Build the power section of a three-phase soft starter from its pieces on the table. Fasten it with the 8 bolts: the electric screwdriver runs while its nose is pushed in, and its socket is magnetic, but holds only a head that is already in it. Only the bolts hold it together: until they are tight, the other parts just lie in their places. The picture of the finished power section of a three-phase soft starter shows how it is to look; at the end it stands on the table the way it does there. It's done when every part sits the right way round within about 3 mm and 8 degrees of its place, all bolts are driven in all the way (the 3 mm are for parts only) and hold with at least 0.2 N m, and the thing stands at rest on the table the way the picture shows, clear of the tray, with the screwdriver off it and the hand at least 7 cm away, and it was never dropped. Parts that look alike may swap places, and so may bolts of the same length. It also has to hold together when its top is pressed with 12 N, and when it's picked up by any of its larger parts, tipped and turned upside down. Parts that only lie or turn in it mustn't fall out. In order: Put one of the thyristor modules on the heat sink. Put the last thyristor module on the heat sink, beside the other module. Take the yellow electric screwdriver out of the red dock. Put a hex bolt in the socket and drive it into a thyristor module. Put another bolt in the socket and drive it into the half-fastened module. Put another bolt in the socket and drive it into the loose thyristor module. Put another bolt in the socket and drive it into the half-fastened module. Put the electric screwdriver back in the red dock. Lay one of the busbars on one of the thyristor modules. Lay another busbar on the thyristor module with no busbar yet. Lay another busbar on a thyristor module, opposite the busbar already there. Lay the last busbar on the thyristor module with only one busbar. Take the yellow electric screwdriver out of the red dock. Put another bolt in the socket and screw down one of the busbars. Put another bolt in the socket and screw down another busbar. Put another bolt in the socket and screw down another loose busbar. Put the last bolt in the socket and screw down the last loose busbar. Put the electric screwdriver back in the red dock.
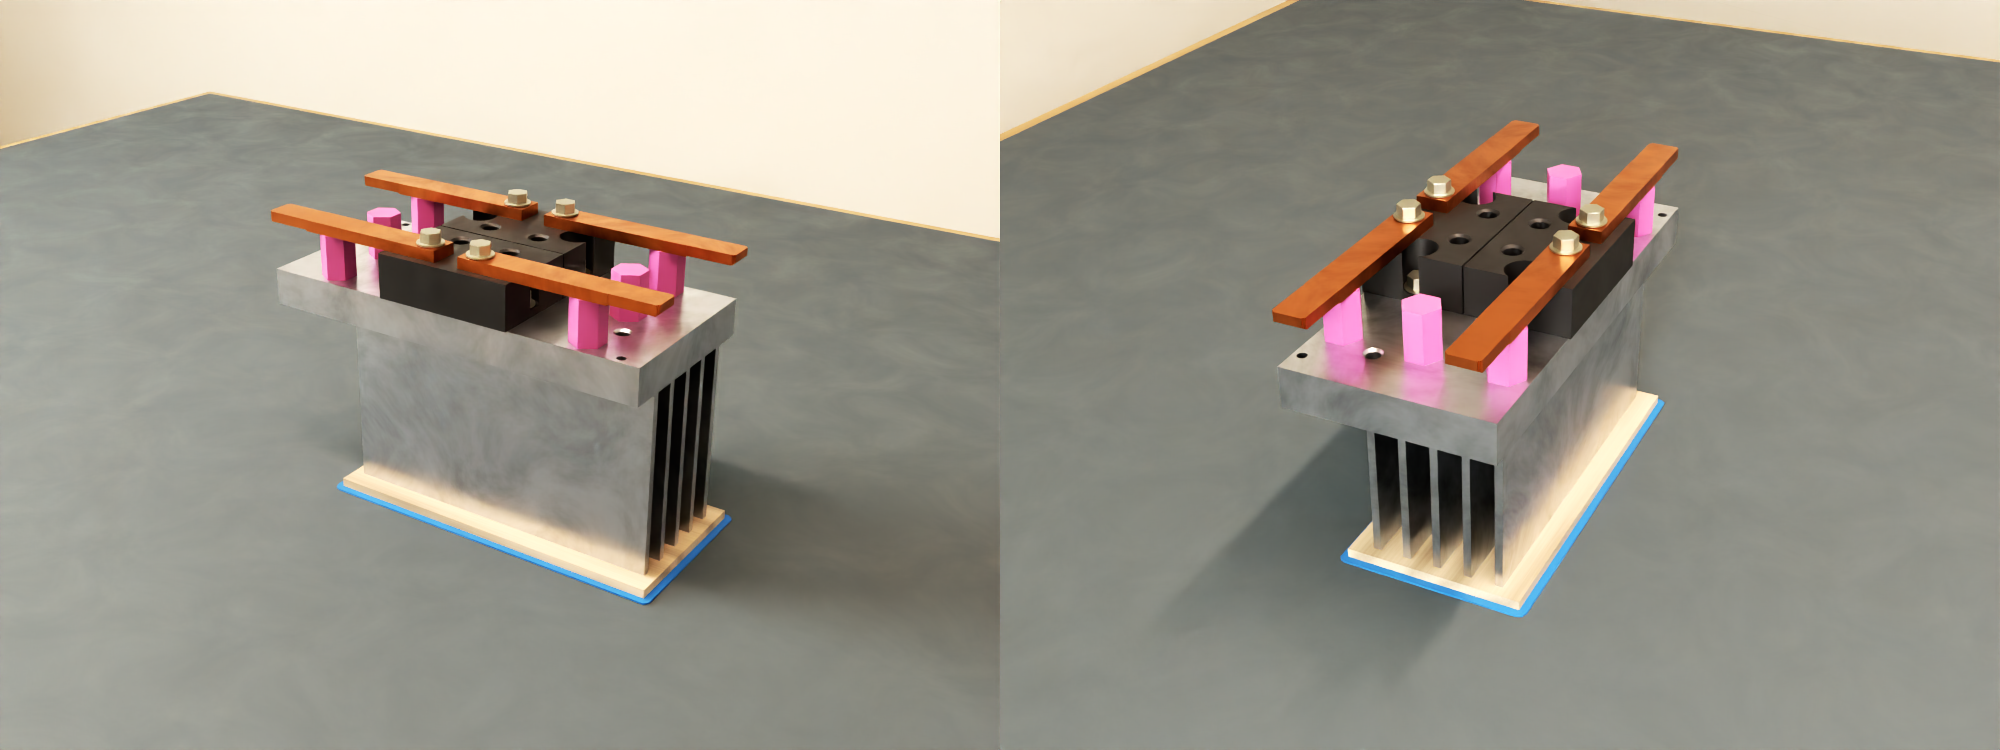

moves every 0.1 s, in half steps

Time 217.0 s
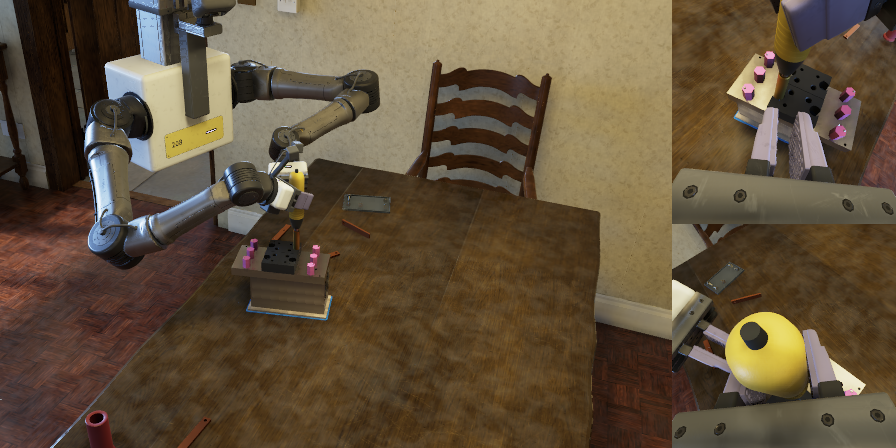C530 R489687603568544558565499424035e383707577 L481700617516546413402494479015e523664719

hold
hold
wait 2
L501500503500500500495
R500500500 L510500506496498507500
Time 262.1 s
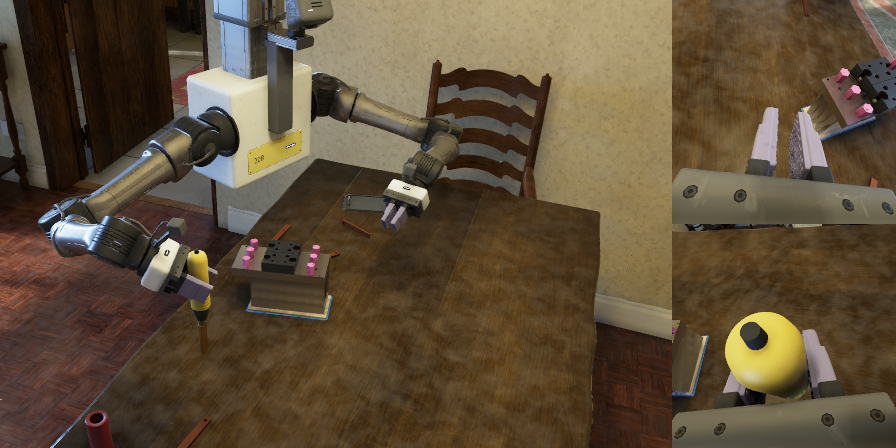C530 R450680502589545498498499400035e363691566 L538700593450546427416494554015e582693707

R442506453500526500500
R439504454500526500500
R437504453500526500500
R438504456500526500500
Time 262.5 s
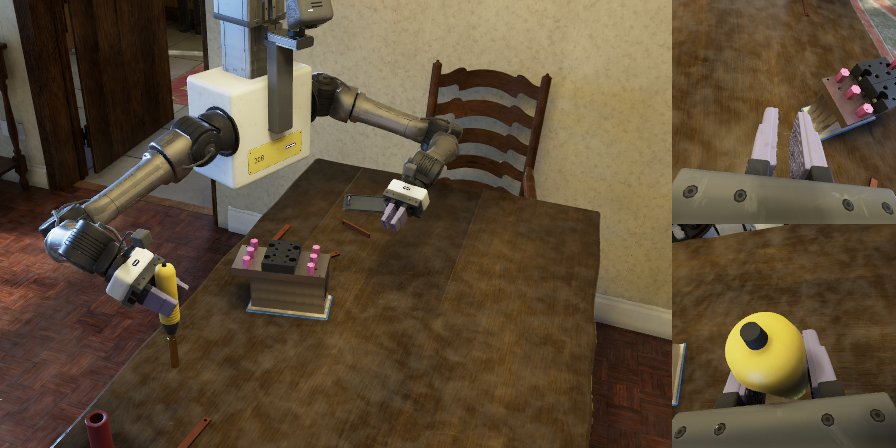C530 R436682491587545479478499403035e362696568 L538700593450546427416494554015e582693707

R438504456500526500500
R436504455499526502500
R436504455499526502500
R438502456498526499500
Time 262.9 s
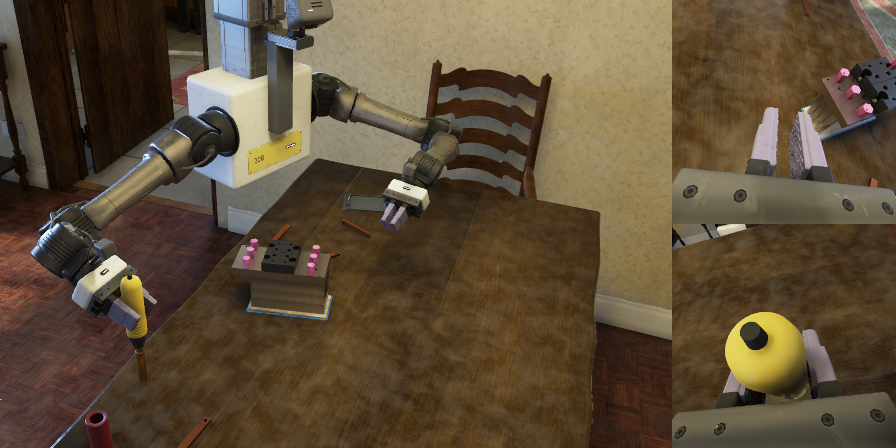C530 R422683481581545464460498408035e360698570 L538700593450546427416494554015e582693707

R436504455498528499500
R429506448500530500500
R428508449500530500500
R441510458500524500500
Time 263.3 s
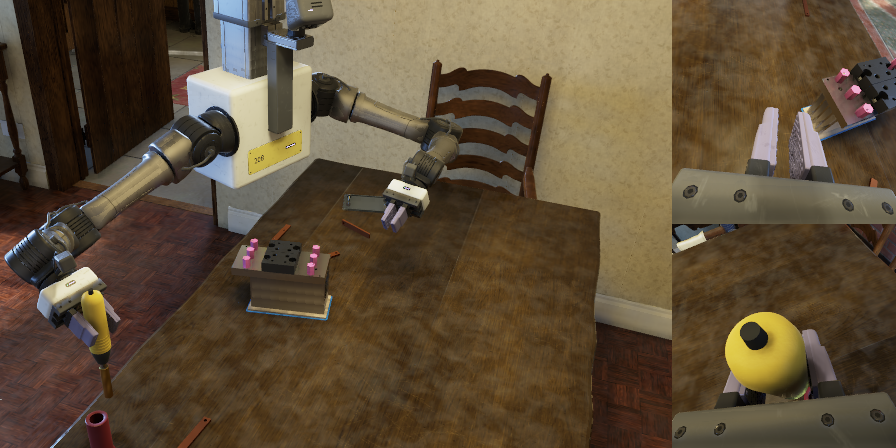C530 R408685471573545448442498418035e360698571 L538700593450546427416494554015e582693707

R461514472500518500500
R477518484500510500500
R489522491500506500500
R496526495
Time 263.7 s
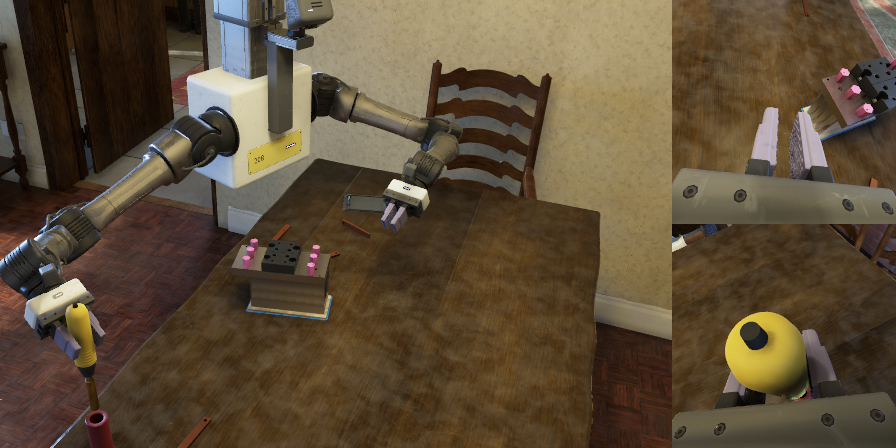C530 R403690468569545443437498422035e360699571 L538700593450546427416494554015e582693707

R499526497
R498526499
R498524499
R500524500
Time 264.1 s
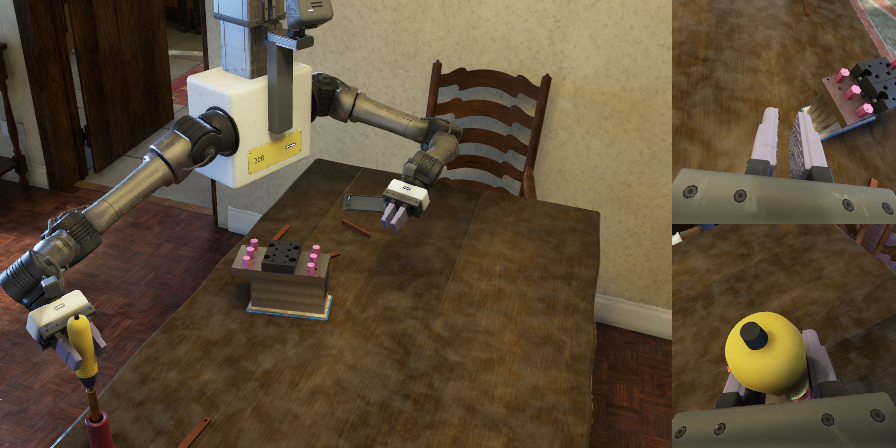C530 R403695468569545443437498422035e360702572 L538700593450546427416494554015e582693707

R500518500
hold
hold
hold
hold
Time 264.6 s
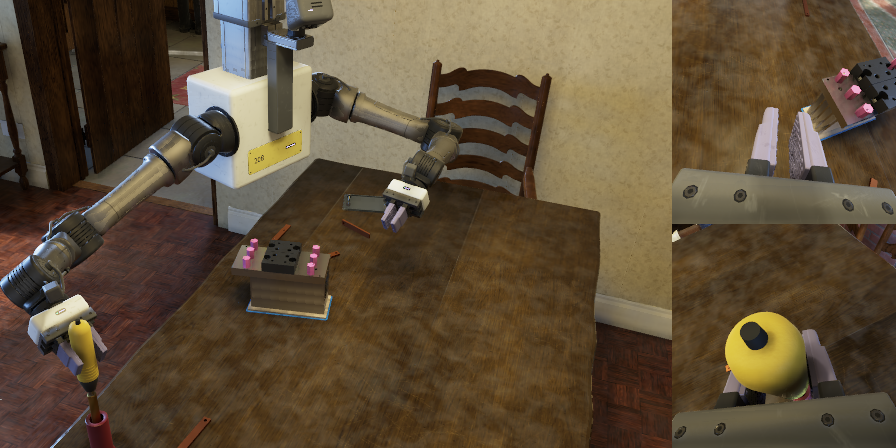C530 R403697468569545443437498422035e360703573 L538700593450546427416494554015e582693707

hold
R501504498
R501518498
R501536498
R500548500
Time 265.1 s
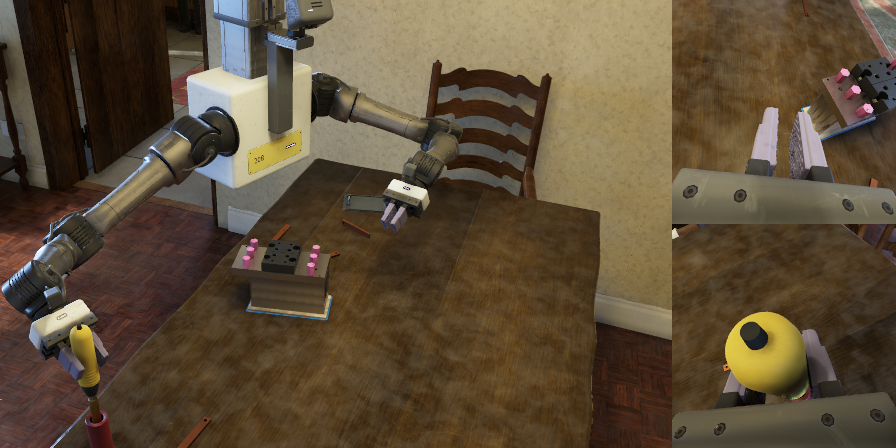C530 R403701467569545443437498422035e360705573 L538700593450546427416494554015e582693707

R500552500
R498552499
R498546499
R500534500
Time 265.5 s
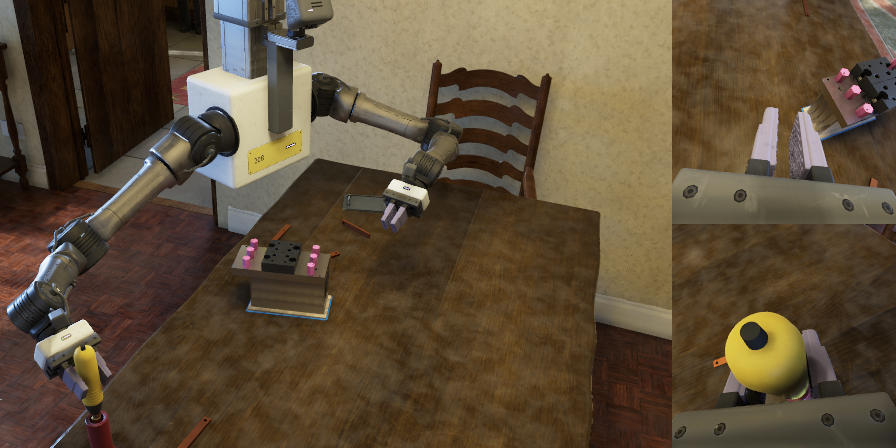C530 R403712467569545443437498422035e362710575 L538700593450546427416494554015e582693707

R498522499
R498516499
R498514499
R500512500
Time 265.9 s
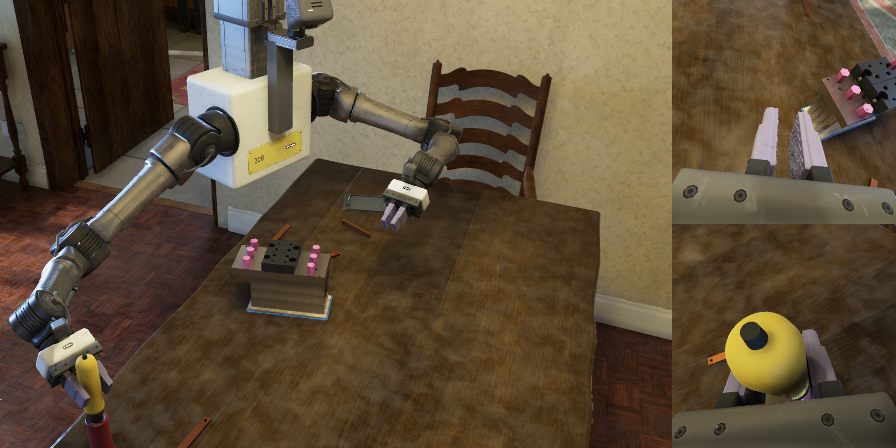C530 R403716467569545443437498422035e362712576 L538700593450546427416494554015e582693707

R500508500
R500504500
hold
hold
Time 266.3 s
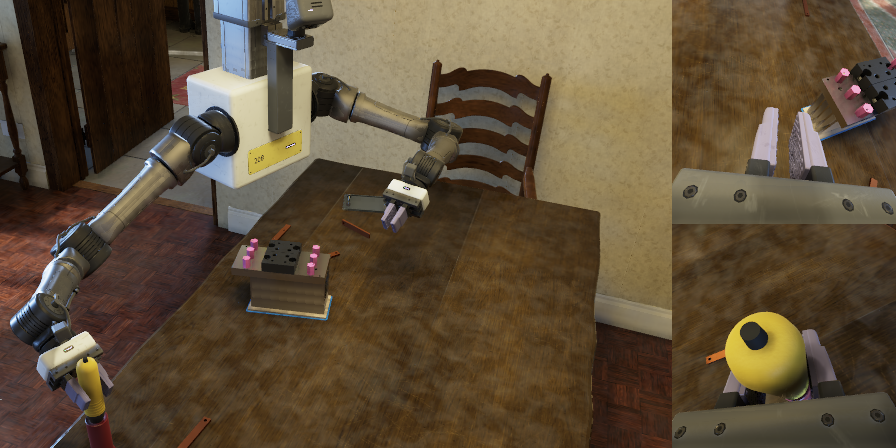C530 R403718467569545443437498422035e362713576 L538700593450546427416494554015e582693707

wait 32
R501500498498500499535
hold
hold
hold
hold
hold
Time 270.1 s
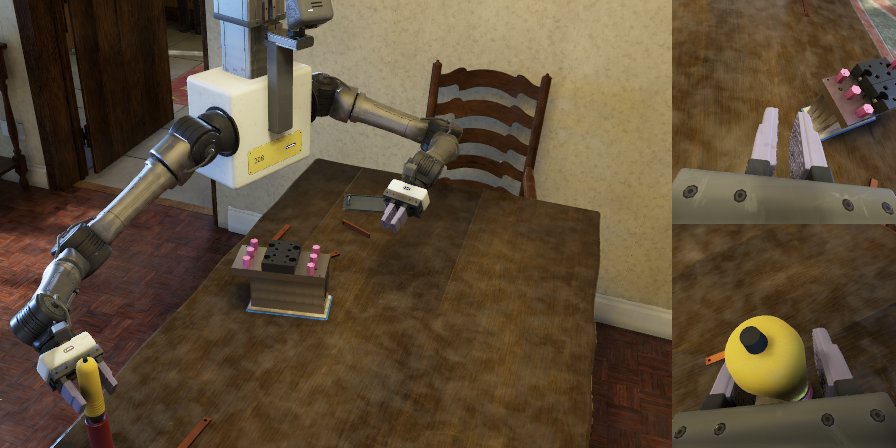C530 R403718467569545443437498422056e362713576 L538700593450546427416494554015e582693707

hold
hold
R499498502
R489492510
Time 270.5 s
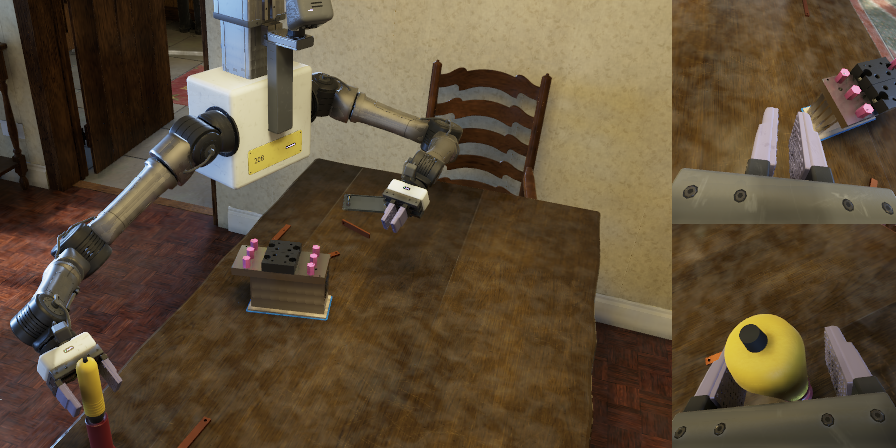C530 R403718467569545443437498422070e362713576 L538700593450546427416494554015e582693707

R476484521
R463476531
R454468538
R450464540
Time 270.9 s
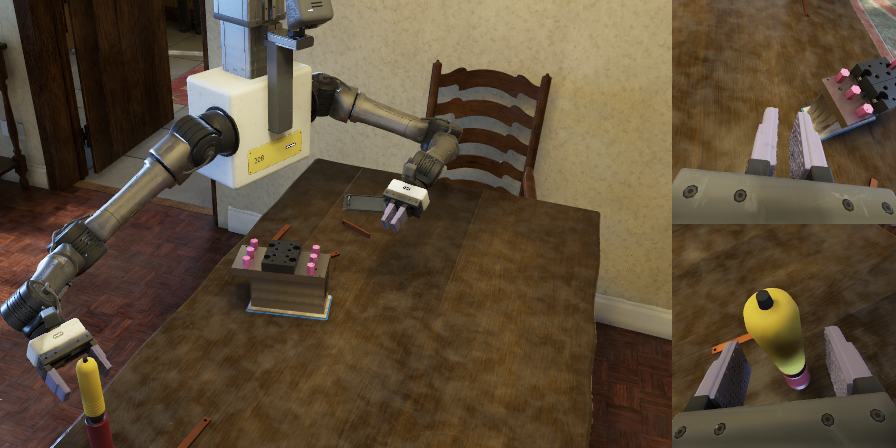C530 R396713473569545443437498422070e358714581 L538700593450546427416494554015e582693707

R449460542500500500470
R460448535497500493500
R477432523491500488500
R502412504486502477500
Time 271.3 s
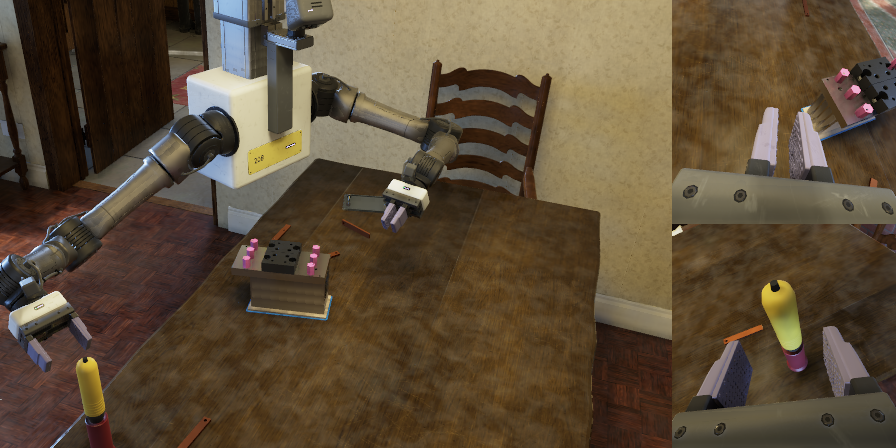C530 R388704480570542442437499423068e354714586 L538700593450546427416494554015e582693707

R524398487479502469500
R538390476475504464500
R542390474474506461500
R543390472475512457500
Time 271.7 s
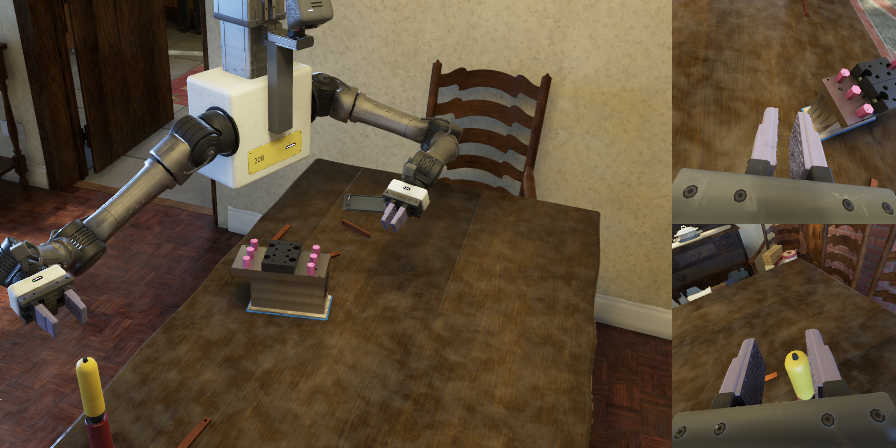C530 R393683477575517436435501424040e359714581 L538700593450546427416494554015e582693707

R542394469476520451500
R538408464480528448500
R533426461487532448500
R525446466495530457500
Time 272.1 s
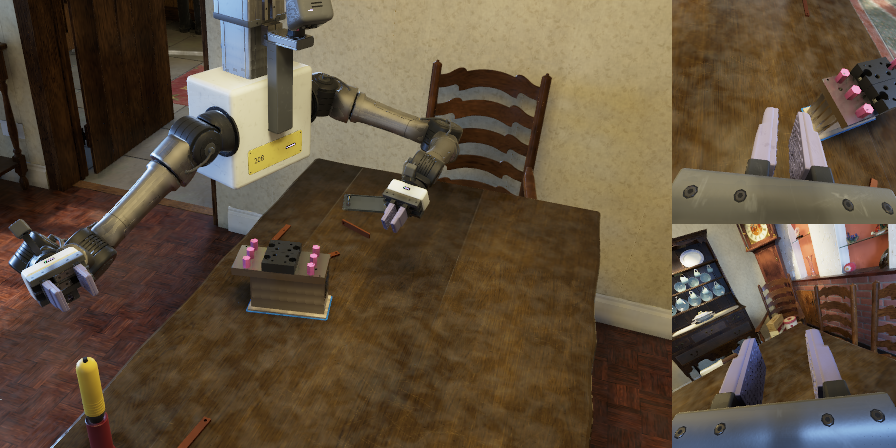C530 R400660470561479423425517436040e365716576 L538700593450546427416494554015e582693707

R517464475501526468500
R513474478504526474500e514496488
R513480478508526475500e552520475
R513482475515528474500
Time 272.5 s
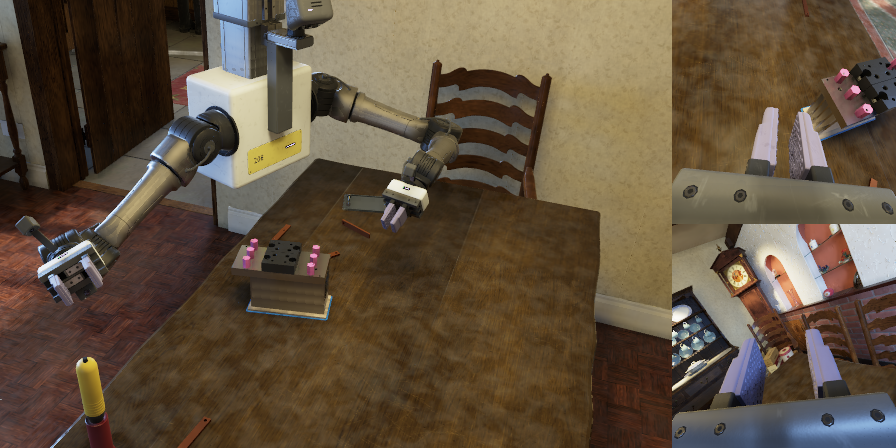C530 R402654465540470413420534451040e370716572 L538700593450546427416494554015e582693707

R515486472524532475500
R515488472530534478500
R512494479526528483500
R509500489520518491500
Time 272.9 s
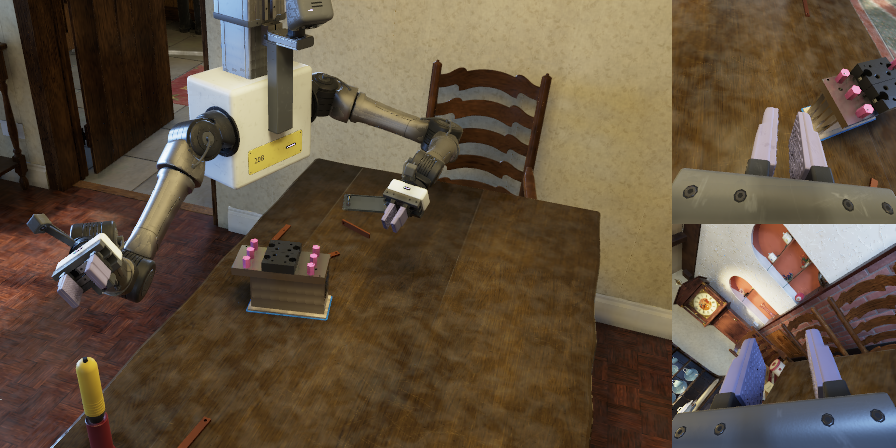C530 R405652460519481404419552474040e392720563 L538700593450546427416494554015e582693707

R506506494515510495500
R505506496514508497500
R498502496514510497500e443468501
R504502498514508497500e359422513
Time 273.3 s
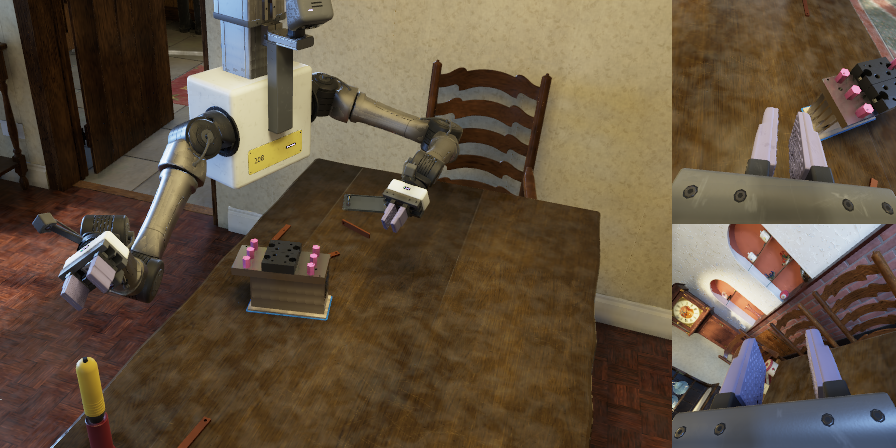C530 R406653459510491401420558486040e392717561 L538700593450546427416494554015e582693707

R509504496515506498500e356402514
R515506495515506498500e418418504
R513506494514506497500e467448497
R509506496514508497500
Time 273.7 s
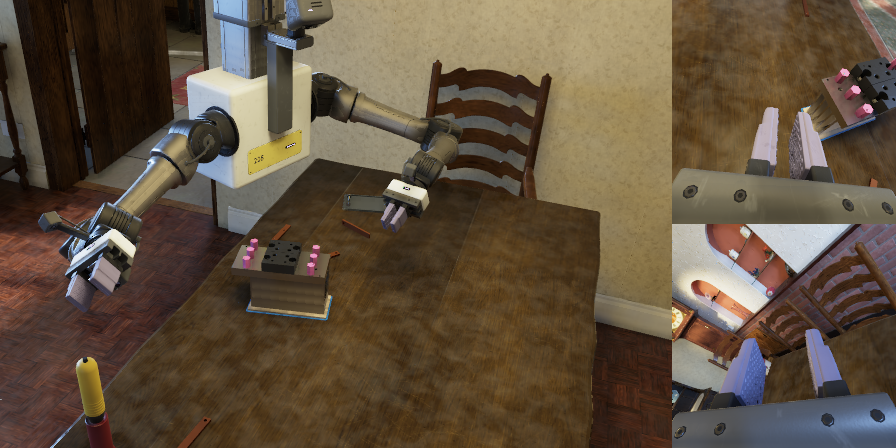C530 R408654458504502400421561498040e373701563 L538700593450546427416494554015e582693707

R514516497525510497500
R522528499542512497500
R528536500553512497500
R533554508564510499500
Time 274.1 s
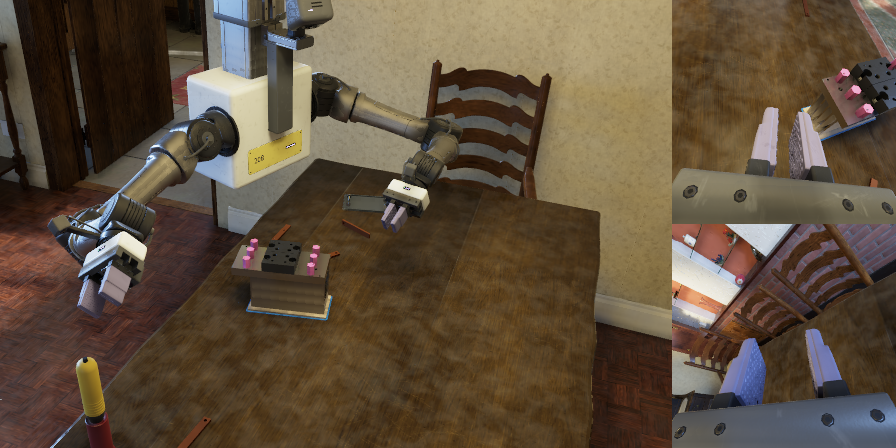C530 R411660458496527404423560520040e375692559 L538700593450546427416494554015e582693707

R541574518573506502500
R547594526579498505500
R550604533578490507500
R544608536569488506500e547502484
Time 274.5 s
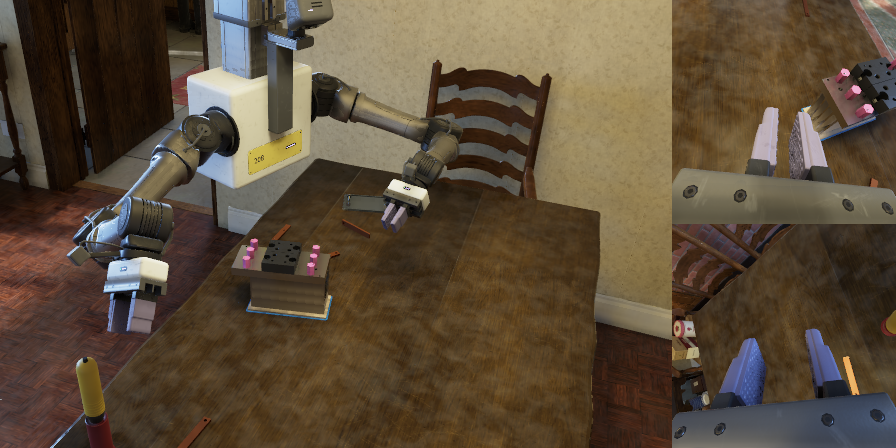C530 R420679462494572431421539547040e387689553 L538700593450546427416494554015e582693707

R538608537561486504500e527498490
R529610534552486503500
R525610532546486502500
R523612528540486503500
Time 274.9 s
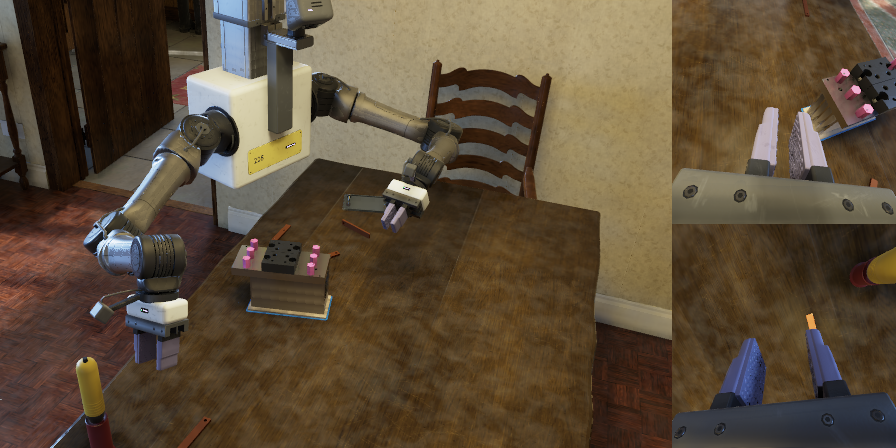C530 R426699468497591459416520550040e392691551 L538700593450546427416494554015e582693707

R519610526537486501500
R518608525535486500500
R517606526532486501500
R514602523528486500500
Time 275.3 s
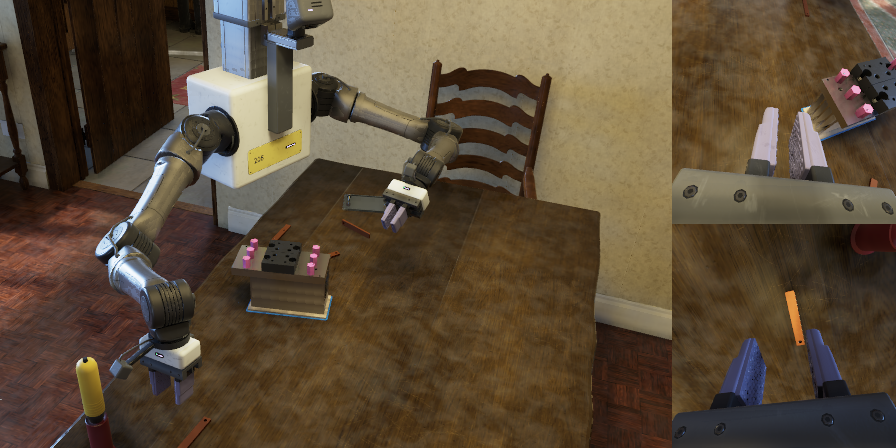C530 R431725474499599487410505544040e397697552 L538700593450546427416494554015e582693707

R510592518521490501500
R504572509512496500500
R502554504504498500500
R500530500
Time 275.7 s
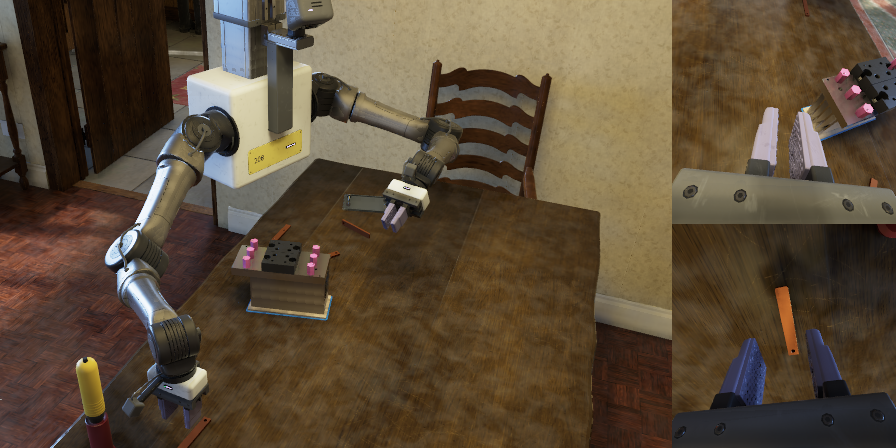C530 R433741477499600497408501540040e400702552 L538700593450546427416494554015e582693707

hold
hold
hold
R500500500
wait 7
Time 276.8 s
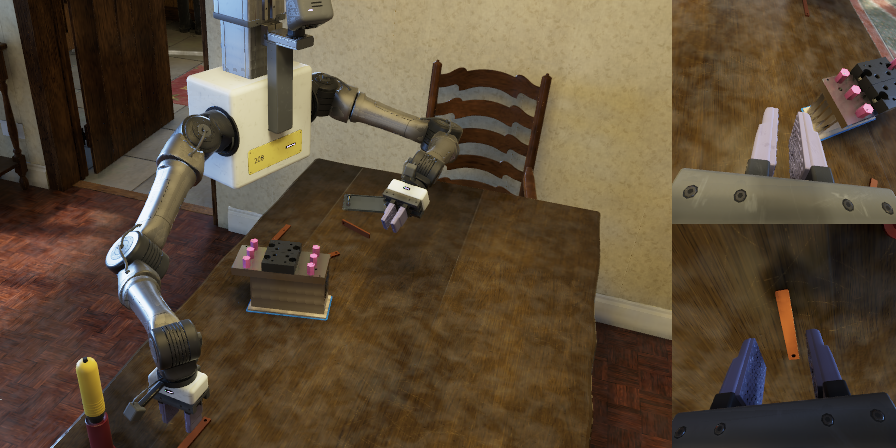C530 R433743477499600497408501540040e401703553 L538700593450546427416494554015e582693707

R501508503500500500496
R504522509
R506540518500502500500
R509552524e491534515
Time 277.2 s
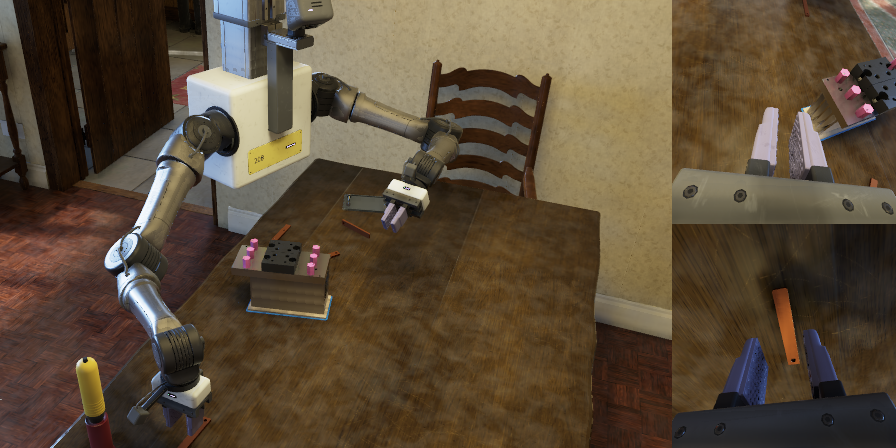C530 R433747478499600497409501540036e399705554 L538700593450546427416494554015e582693707

R509558524500502500500
R506554518
R502544508
R501532503
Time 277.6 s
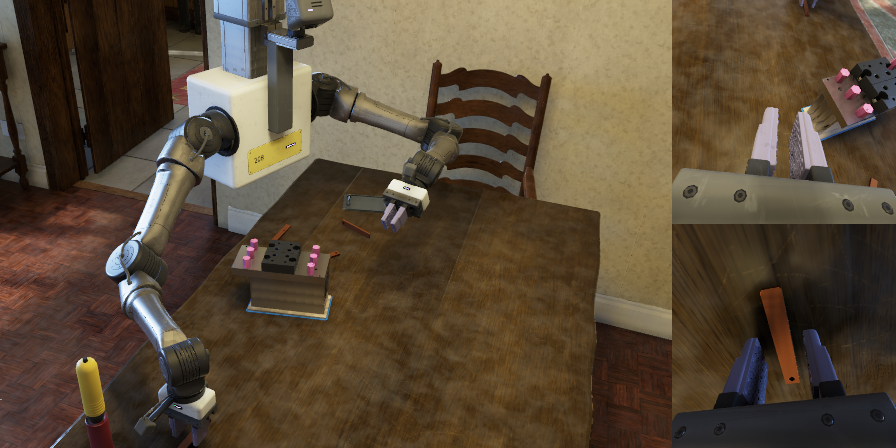C530 R435758482499600496409501541036e398710556 L538700593450546427416494554015e582693707

R502520501
R500510500
hold
hold
R500498500500500500470
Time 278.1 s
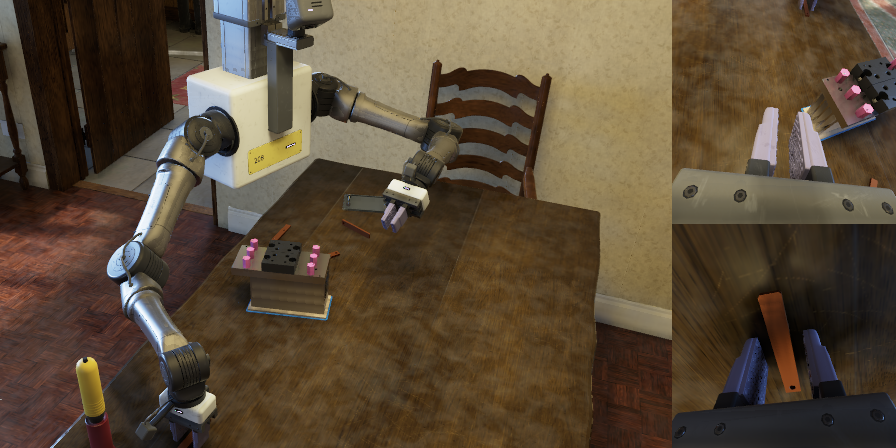C530 R435760482499600497409501541036e399711557 L538700593450546427416494554015e582693707

hold
hold
hold
hold
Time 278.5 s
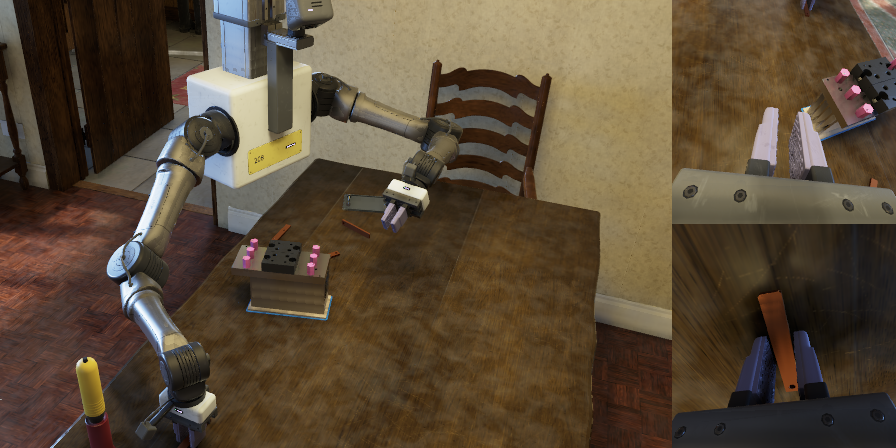C530 R435760482499600497409501541016e399711557 L538700593450546427416494554015e582693707

hold
hold
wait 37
R500492500
R500476500
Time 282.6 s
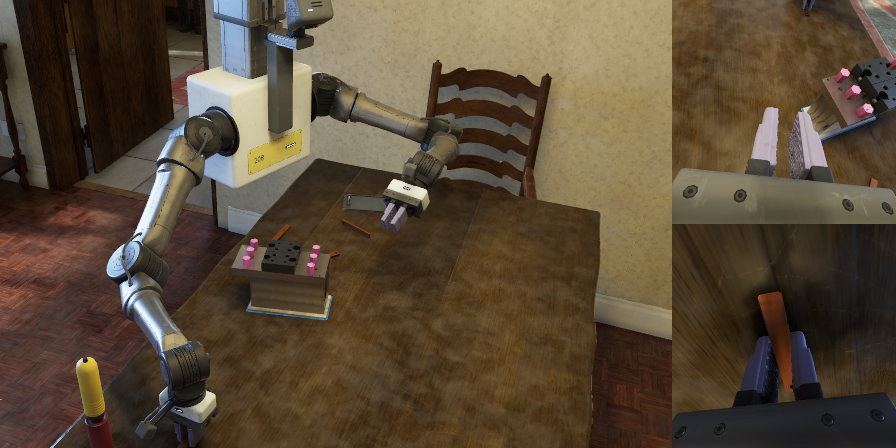C530 R435759482499600497409501541015e399711557 L538700593450546427416494554015e582693707

R500454500
R499436502
R502430508497496501500
R510438518496490500500
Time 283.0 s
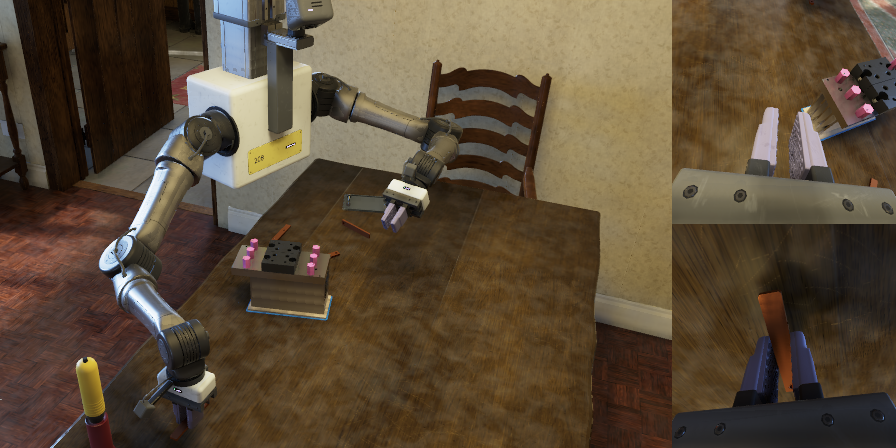C530 R435746483499600495408501539015e396707556 L538700593450546427416494554015e582693707

R515448530494484499500
R519452537492482498500
R519454542489480498500e463496511
R521456543489478498500
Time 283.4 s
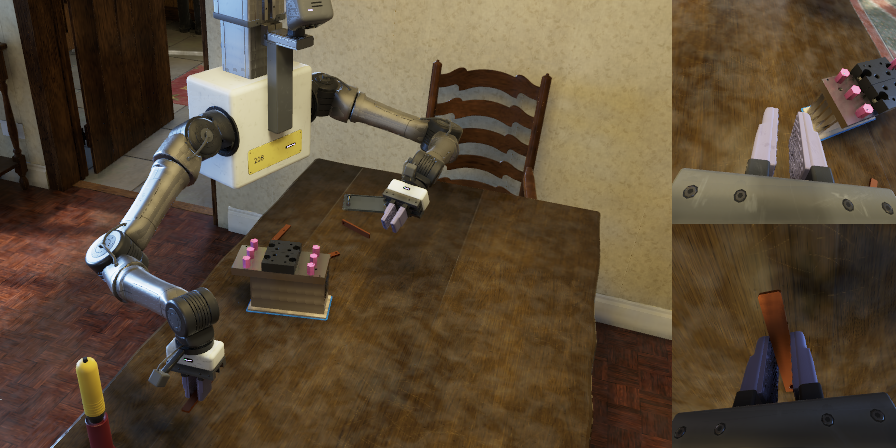C530 R439736491501599488404504527015e388705557 L538700593450546427416494554015e582693707

R521456543490478497500
R520456540491480495500
R519458537491480495500
R520460540490480497500
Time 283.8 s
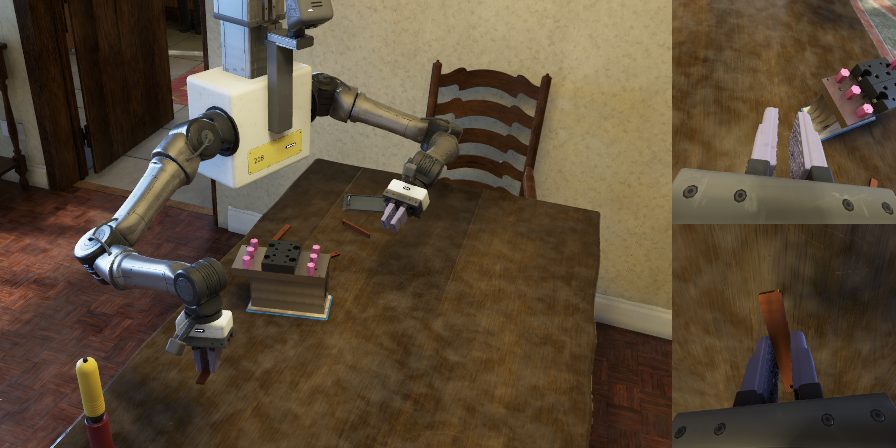C530 R444728499506598482401508512015e382703559 L538700593450546427416494554015e582693707

R522458541490480497500
R523454544490480494500
R521452543491478492500
R521454543491478495500
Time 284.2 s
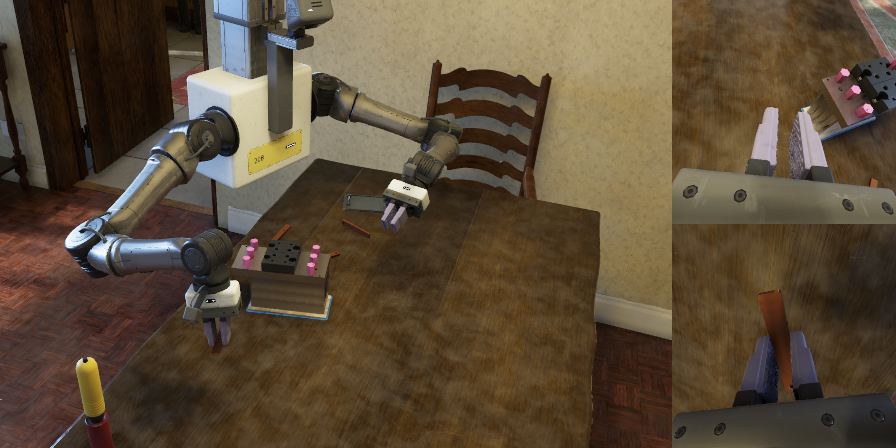C530 R449718507513596476401512496015e378699559 L538700593450546427416494554015e582693707

R521456543491480495500
R524456542492480493500
R522458541492480493500e495496501
R520458540492480493500
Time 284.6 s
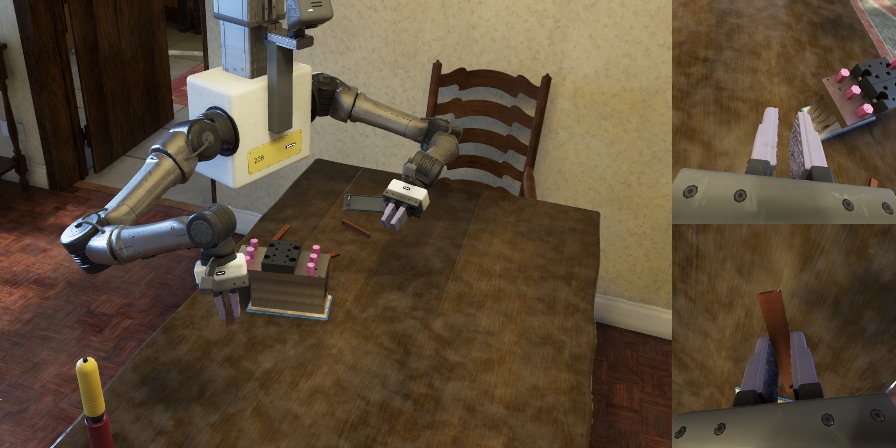C530 R453710515520594473403515483015e376697560 L538700593450546427416494554015e582693707

R521456543492478493500
R524450545491478492500
R524450545492478490500
R519462537495482492500e493476496
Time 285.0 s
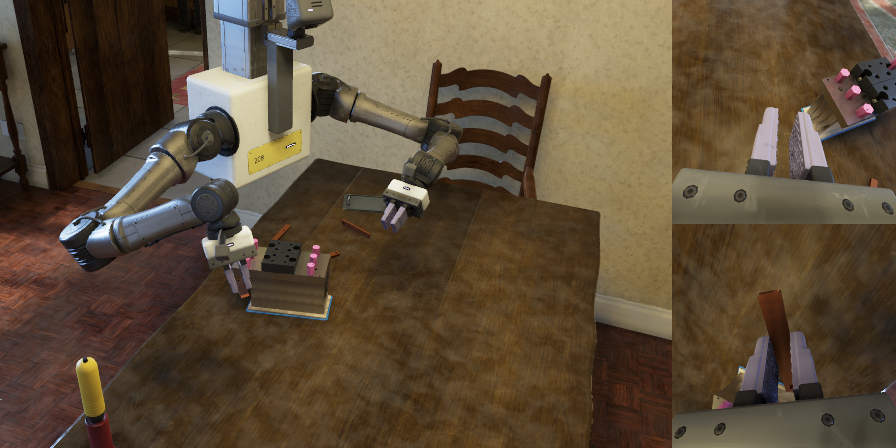C530 R459699525530591471408520466015e376695559 L538700593450546427416494554015e582693707

R513476524498488496500e489470498
R505488510
hold
hold
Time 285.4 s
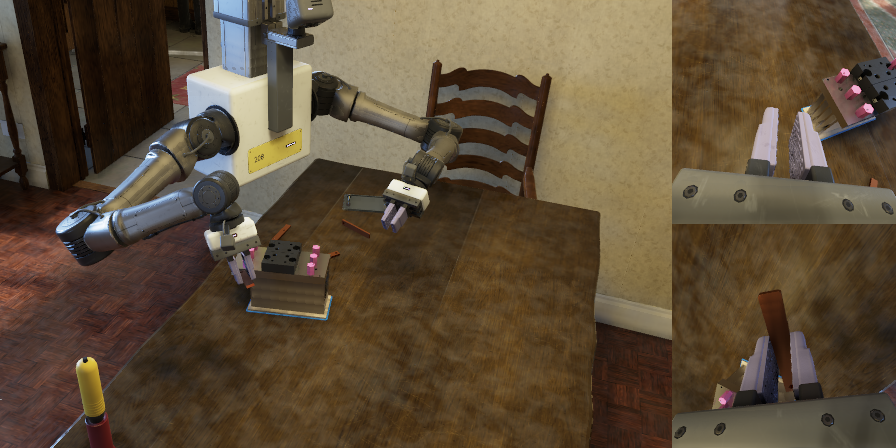C530 R460697527532590471410520462015e375691559 L538700593450546427416494554015e582693707

hold
hold
B499500500
B493498500
B483494500
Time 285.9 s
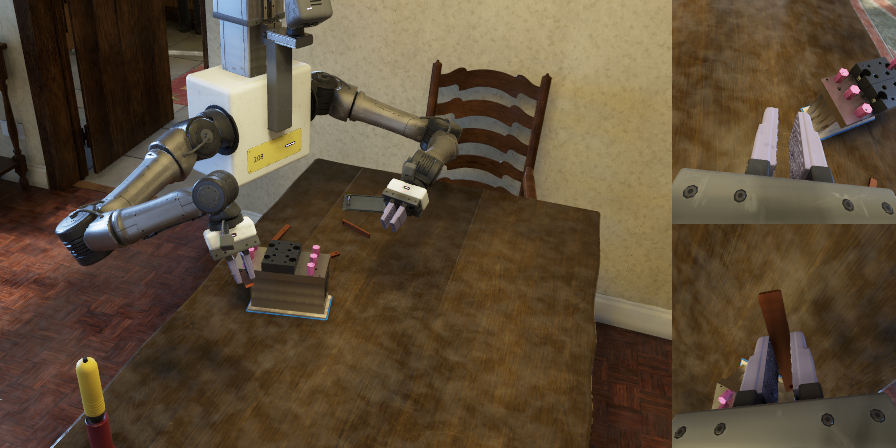C530 R459697528532590471410520462015e374691559 L537700594450546427416494554015e581693707

B470489500
B458485499
B448481499
B441479499
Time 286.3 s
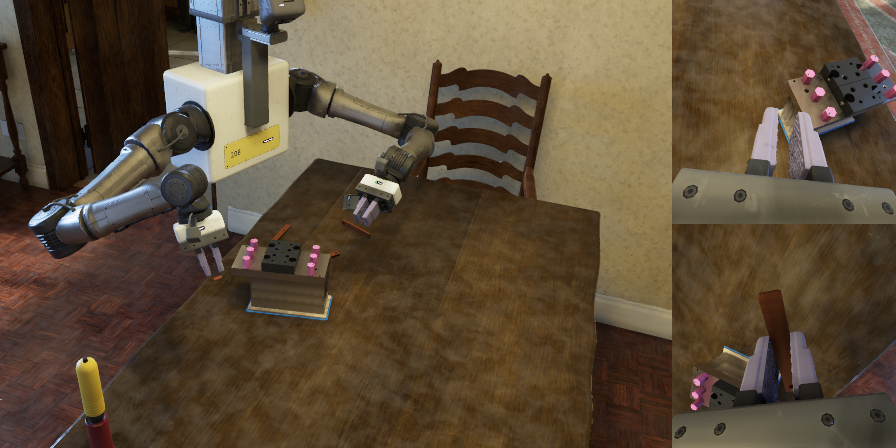C530 R441697534532590471409520463015e358691565 L519700600450546427416494554015e565693713

B438478500
B438477500
B440478500
B445480499
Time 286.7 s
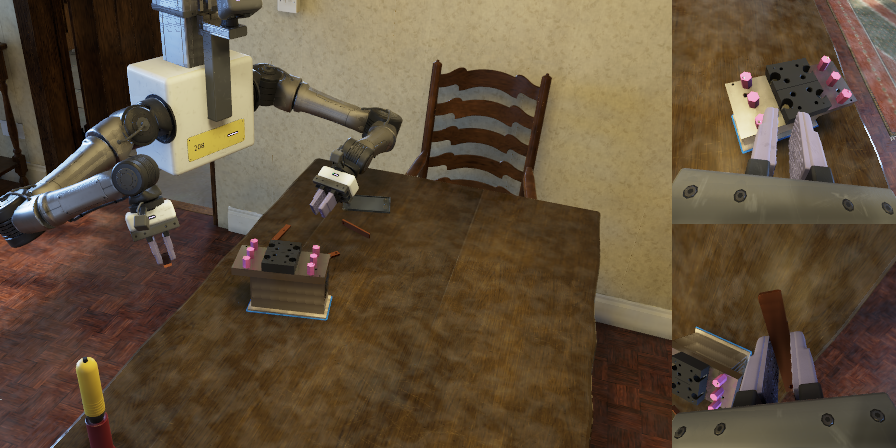C530 R415697544532590471409520463015e333691574 L493700610450546427416494554015e540693722

B453483499
B463487500
B475491500
B489495500
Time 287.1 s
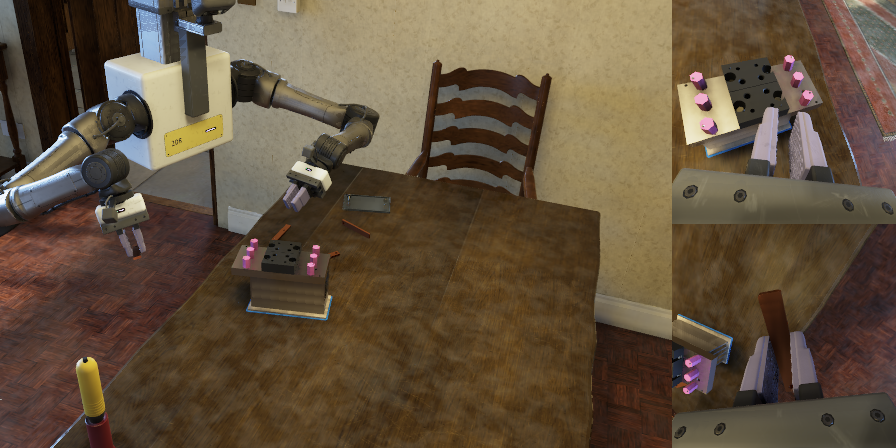C530 R401697549532590471409520463015e316691581 L479700615450546427416494554015e524693728

hold
hold
hold
hold
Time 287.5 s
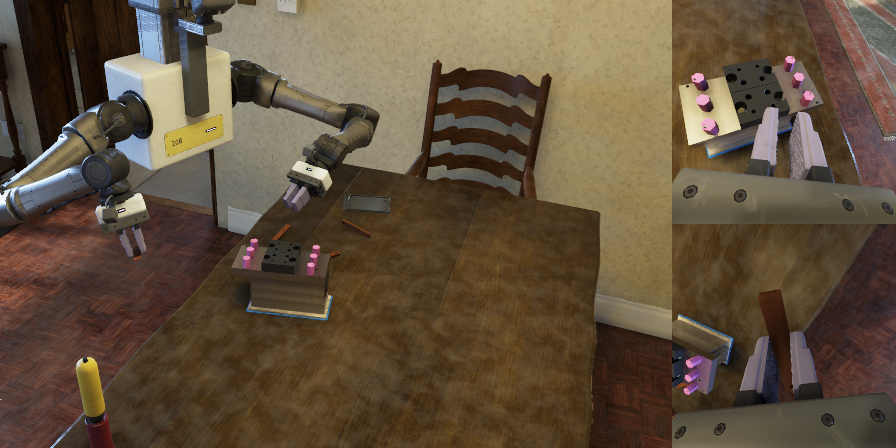C530 R401697549532590471409520463015e316691581 L479700615450546427416494554015e523693728

hold
hold
hold
hold
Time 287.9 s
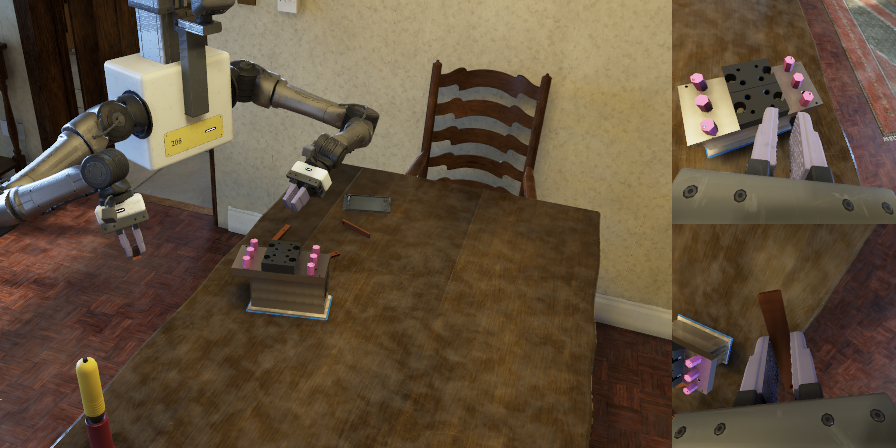C530 R401697549532590471409520463015e316691581 L479700615450546427416494554015e523693728

hold
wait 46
R506492501500498500500 L505500508502498497500
R516478505502494501500 L514498523508494491500
R527458509502490504500e547498477 L526496539514490485500
